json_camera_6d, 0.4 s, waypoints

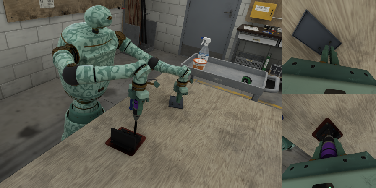R -19 76 1025, -9 86 50, 52 46 -72, 35. L 252 45 1438, -8 86 51, 32 50 -80, 7. Base. Camera 784, 9 -86 -50
{"right": {"position": [-0.019, 0.076, 1.025], "rotation": [0.852, -0.195, 0.486, 0.517, 0.464, -0.719], "gripper": 0.035}, "left": {"position": [0.252, 0.045, 1.438], "rotation": [0.943, -0.095, 0.319, 0.322, 0.504, -0.802], "gripper": 0.007}, "base": [0.000, 0.000, 0.000]}

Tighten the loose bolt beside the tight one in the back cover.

{"right": {"position": [-0.019, 0.083, 1.028], "rotation": [0.852, -0.196, 0.485, 0.516, 0.471, -0.716], "gripper": 0.025}, "left": {"position": [0.253, 0.046, 1.438], "rotation": [0.943, -0.095, 0.319, 0.322, 0.504, -0.801], "gripper": 0.008}, "base": [0.000, 0.000, 0.000]}
